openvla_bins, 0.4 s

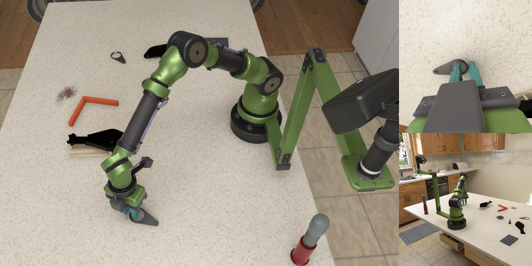R -188 214 959, 0 64 77, -91 -33 27, 22. Camera 891, 0 -64 -77

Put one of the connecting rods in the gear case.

128 131 132 128 128 128 59
